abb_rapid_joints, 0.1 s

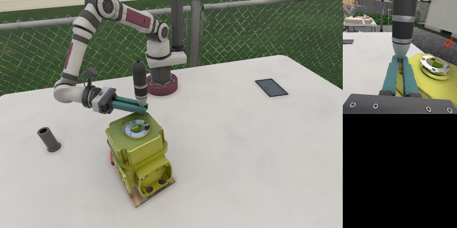R joints 47 55 85 25 120 -5, 415 -121 207, 40 90 -15, 92 -40 1, 10. Camera 866 -125 561, -74 15 -65, 22 97 -4
MoveAbsJ [46.8,54.6,85.5,24.9,120.3,-5.1], vmax, fine, tool0;
g_MoveTo 9.6;

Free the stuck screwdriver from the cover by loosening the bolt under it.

MoveAbsJ [46.8,54.5,85.7,24.9,120.4,-4.8], vmax, fine, tool0;
g_MoveTo 23.6;
